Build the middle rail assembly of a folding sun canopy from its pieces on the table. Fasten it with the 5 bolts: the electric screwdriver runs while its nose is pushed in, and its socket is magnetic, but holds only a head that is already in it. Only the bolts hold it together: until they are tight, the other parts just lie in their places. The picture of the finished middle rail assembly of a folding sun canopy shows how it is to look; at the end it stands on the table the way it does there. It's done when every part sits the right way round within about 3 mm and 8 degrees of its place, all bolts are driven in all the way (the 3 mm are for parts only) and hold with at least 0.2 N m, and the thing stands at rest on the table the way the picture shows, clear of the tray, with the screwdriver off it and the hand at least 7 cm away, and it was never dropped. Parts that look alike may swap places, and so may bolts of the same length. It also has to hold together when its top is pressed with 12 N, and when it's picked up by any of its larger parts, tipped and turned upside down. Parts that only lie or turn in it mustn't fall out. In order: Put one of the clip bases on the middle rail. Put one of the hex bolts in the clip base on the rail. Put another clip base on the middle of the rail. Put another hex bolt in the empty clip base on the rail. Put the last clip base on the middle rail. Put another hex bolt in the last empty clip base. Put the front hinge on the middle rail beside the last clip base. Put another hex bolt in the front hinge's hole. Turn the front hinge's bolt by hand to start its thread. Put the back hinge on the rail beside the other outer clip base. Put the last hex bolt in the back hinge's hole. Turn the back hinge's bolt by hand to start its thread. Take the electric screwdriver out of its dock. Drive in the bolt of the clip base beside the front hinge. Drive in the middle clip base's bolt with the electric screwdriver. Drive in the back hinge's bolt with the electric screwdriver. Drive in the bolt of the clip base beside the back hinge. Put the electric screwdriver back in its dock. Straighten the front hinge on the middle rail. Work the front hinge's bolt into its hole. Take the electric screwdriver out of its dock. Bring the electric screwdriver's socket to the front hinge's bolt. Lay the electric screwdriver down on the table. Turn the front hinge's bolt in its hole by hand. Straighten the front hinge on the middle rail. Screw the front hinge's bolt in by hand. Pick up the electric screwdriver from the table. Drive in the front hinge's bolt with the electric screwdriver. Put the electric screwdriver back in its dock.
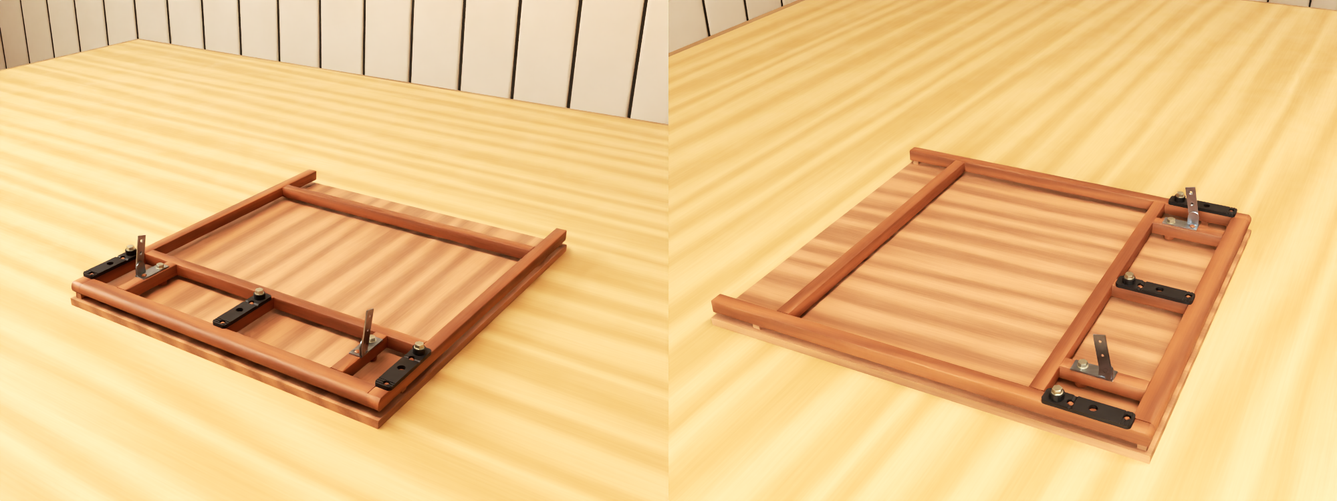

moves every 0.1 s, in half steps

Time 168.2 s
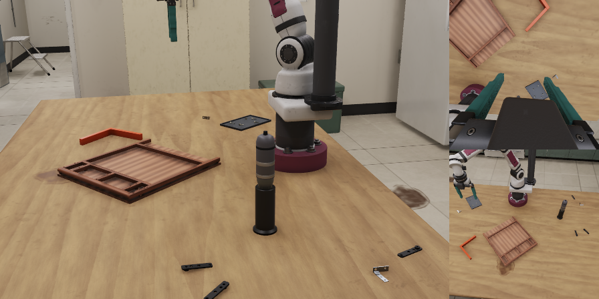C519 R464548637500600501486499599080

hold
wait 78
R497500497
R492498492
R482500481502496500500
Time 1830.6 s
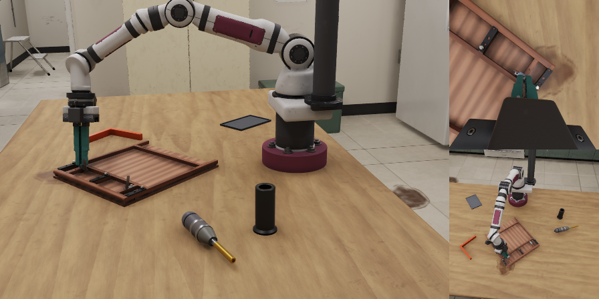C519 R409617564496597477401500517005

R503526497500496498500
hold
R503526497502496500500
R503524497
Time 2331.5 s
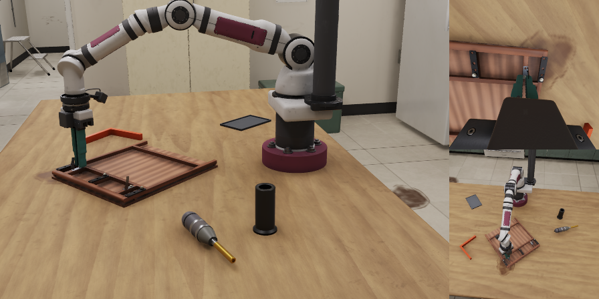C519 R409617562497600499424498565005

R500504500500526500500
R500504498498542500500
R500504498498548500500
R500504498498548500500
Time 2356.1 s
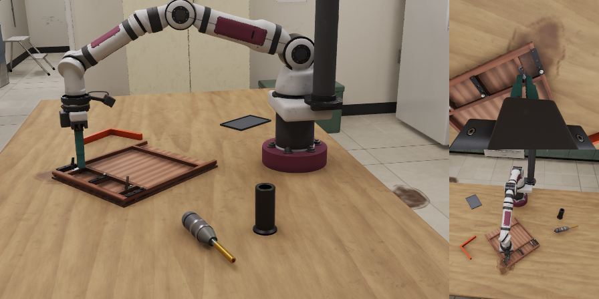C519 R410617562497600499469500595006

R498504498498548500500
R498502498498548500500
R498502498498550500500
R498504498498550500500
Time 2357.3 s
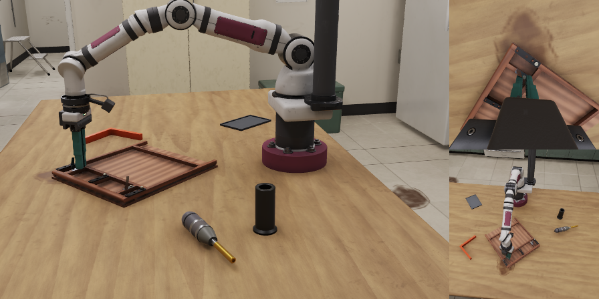C519 R410617561497600499519501598007

R500502500500500498509
R500502500500500498514
R500502500500500500506
R500500500500500500497
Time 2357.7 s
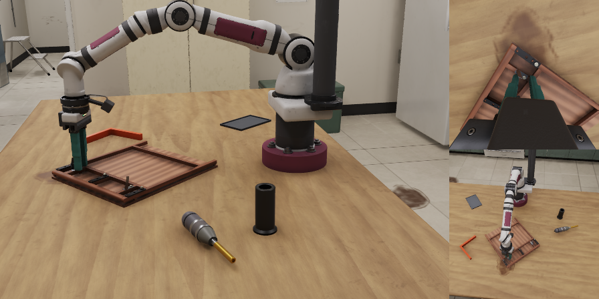C519 R410618561497600500519501598021

hold
hold
R500498500500500500497
R500496500500496500500
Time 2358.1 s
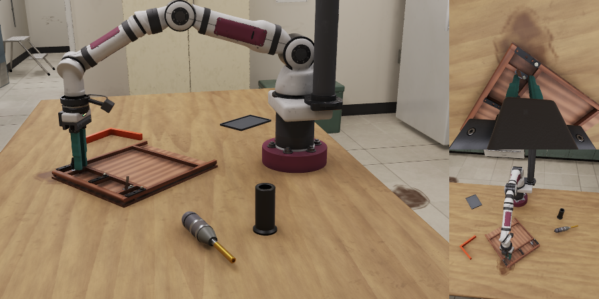C519 R409617561497600500519501598018

R500496500500464502500
R502498502502428502500
R502498502502408500509
R499500504504404501500
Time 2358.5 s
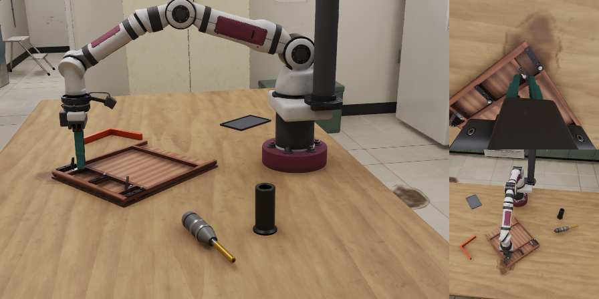C519 R410617562497600499476500597013

R497500503504404501500
R498500502502408500497
R498500502502438500500
R500500500
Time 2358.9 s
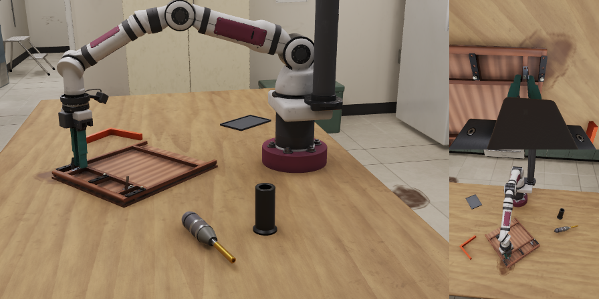C519 R409617562497600499426498567014

hold
R500500500500500500500
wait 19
R500500500500500500497
hold
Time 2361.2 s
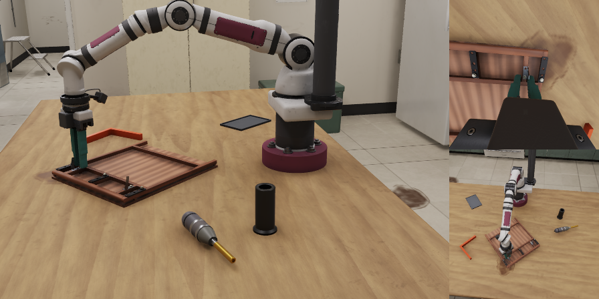C519 R409617562497600500424498565014

hold
R500500500500500500497
hold
R500500500500500500497
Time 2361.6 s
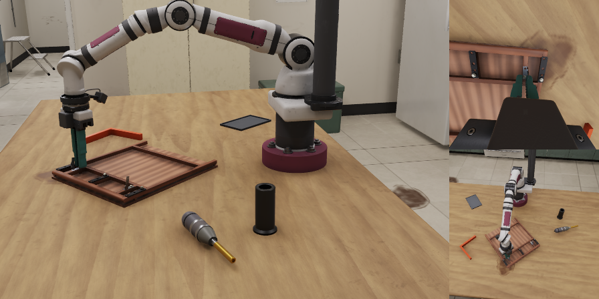C519 R409617562497600500424498565007

R500502500
hold
R500504500500500500506
hold
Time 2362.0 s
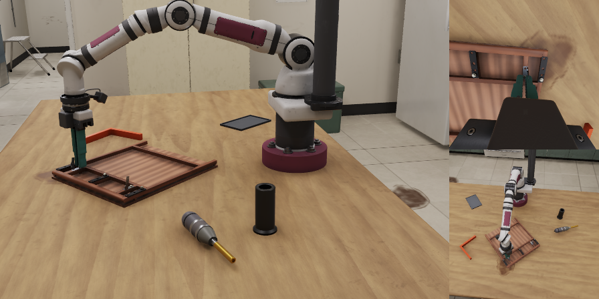C519 R409617562497600500424498565005

hold
hold
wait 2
R500504500500506500500
R500504498498524500500
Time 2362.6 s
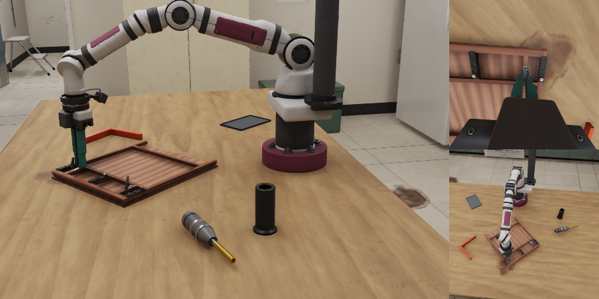C519 R409617562497600500427498568005

R502504498498540500500
R502504498498546500500
R502504498498548500500
R500504498498548498500
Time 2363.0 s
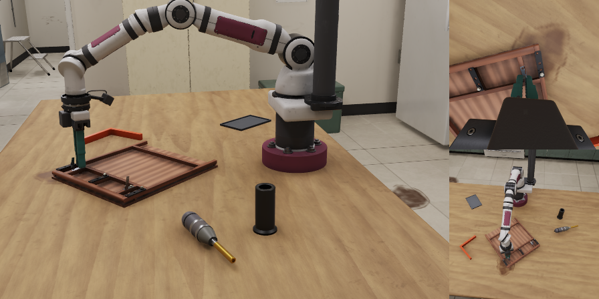C519 R410617562496600499453499588005

R500504498498550498500
R500504498498550500500
R500504498498548500500
R500504498498548500500
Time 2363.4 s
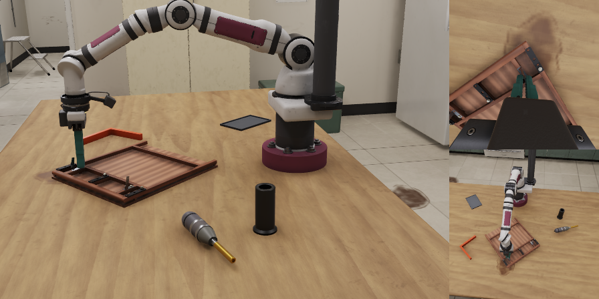C519 R410617562497600499485500599005

R500504498498550500500
R500504498498550500500
R500504498498542500500
R500504498500524500500
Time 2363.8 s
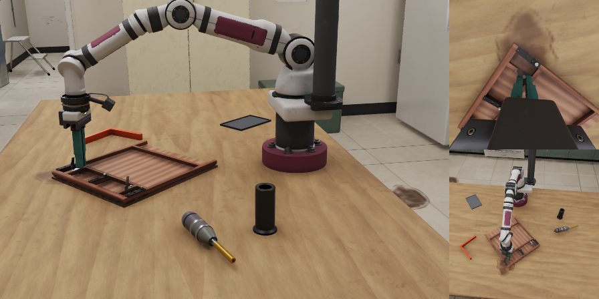C519 R410617561497600499517501599005

hold
hold
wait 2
R500504498498500500509
hold
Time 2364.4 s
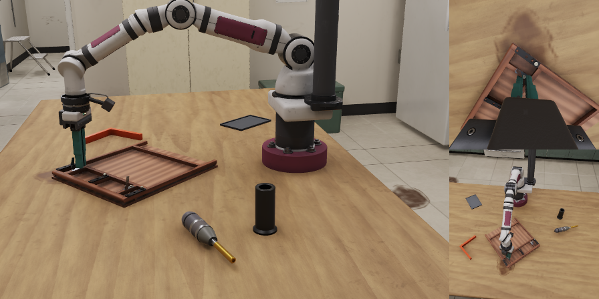C519 R410617561497600499518501598006

hold
R500504500500500498509
R500504500500500498514
R500504500500500500507
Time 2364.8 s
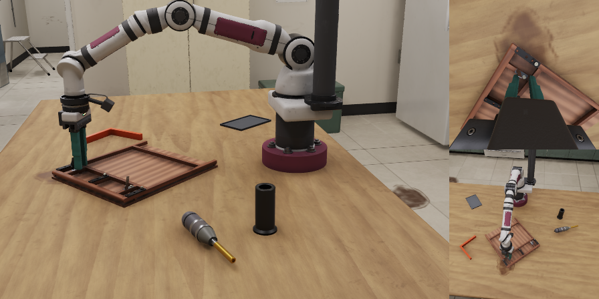C519 R410617561498600499518501598020

R500500498500500502497
hold
R500500500500500500497
hold
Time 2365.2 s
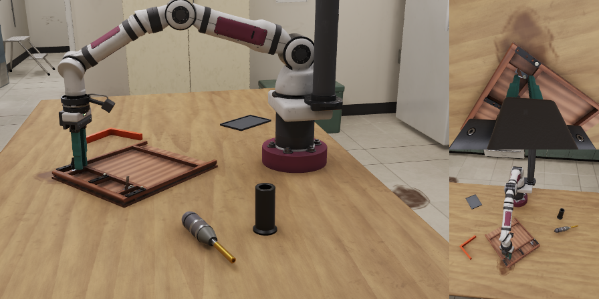C519 R410617561497600499518501598013

hold
hold
hold
R500502500
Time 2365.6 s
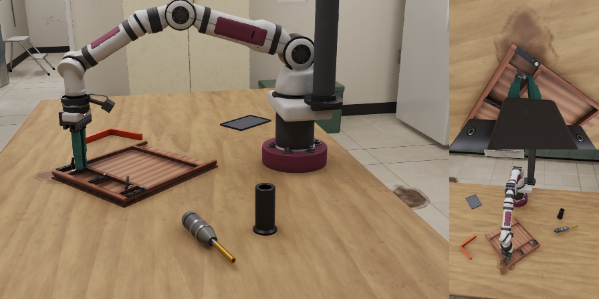C519 R410617561497600499518501598013

R500502500500480500500
R500500502502442500500
R499500504502414500500
R499500504504404501500
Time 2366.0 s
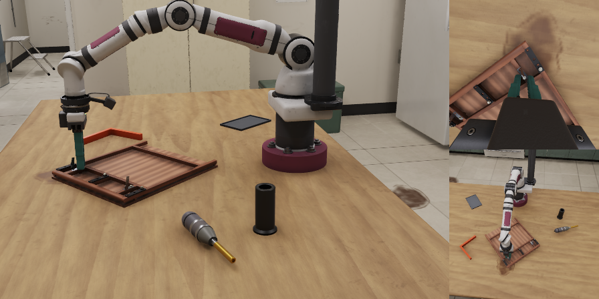C519 R410617562497600499475500597013

R499500504503404503500
R500500502502404502500
R500500502502424500500
R498498502502462500500
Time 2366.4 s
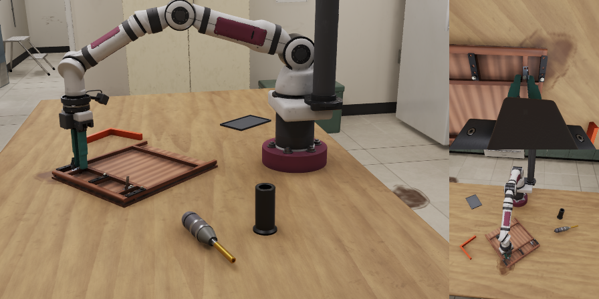C519 R409617562497600499425498566013

hold
R500500500500500500500
R500500500500500500500
hold
R500500500
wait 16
R502498500
hold
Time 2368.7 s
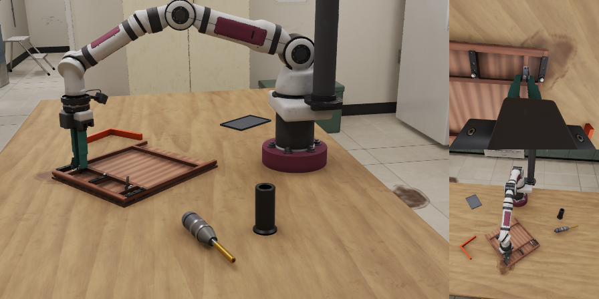C519 R410617562497600499424498565013

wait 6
R500500500500500500497
hold
hold
R500500500500500500497
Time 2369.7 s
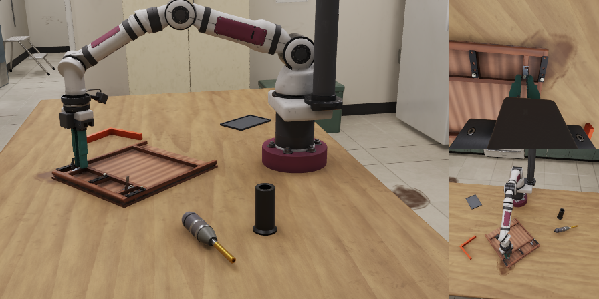C519 R410617562497600499424498565009

R500500500500500500497
hold
hold
R500502500
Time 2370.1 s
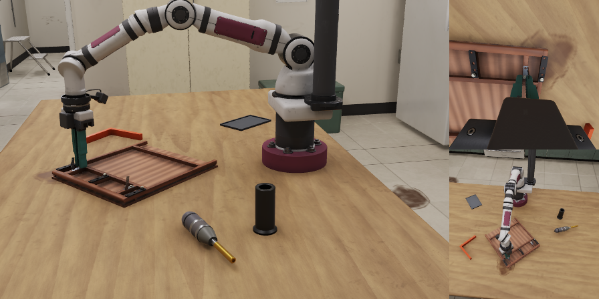C519 R410617562497600499424498565007

R500504500500500500497
hold
R500506500
R500504500
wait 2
R500504500500502500500
R500504498500518500500
